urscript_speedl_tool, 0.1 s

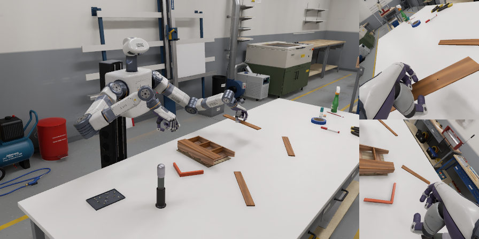R -43 556 1403, 0 100 0, 99 0 -12, 17, tips 17 24 107, 17 69 107, 6 43 74, -10 41 66, -21 39 59. L 443 700 1984, 13 98 -11, -77 3 -64, 22, tips 15 -21 107, 17 -71 107, 6 -45 63, -10 -43 56, -21 -42 51. Base. Camera 815, 1 33 94, 100 -3 0

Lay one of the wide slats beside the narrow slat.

speedl(in_tool([0.000, 0.000, 0.000, 0.00, 0.00, 0.00]), a=5) # right
rq_move(210) # right
set_thumb([0.000, 0.000, 0.000]) # right
set_index([0.000, 0.000, 0.000]) # right
set_middle([0.000, 0.000, 0.000]) # right
set_ring([0.000, 0.000, 0.000]) # right
set_little([0.000, 0.000, 0.000]) # right
speedl(in_tool([0.000, 0.000, 0.000, 0.00, 0.00, 0.00]), a=5) # left
rq_move(237) # left
set_thumb([0.000, 0.000, 0.000]) # left
set_index([0.000, 0.000, 0.000]) # left
set_middle([0.000, 0.000, 0.000]) # left
set_ring([0.000, 0.000, 0.000]) # left
set_little([0.000, 0.000, 0.000]) # left
set_base([-0.053, -0.179, 0.00])
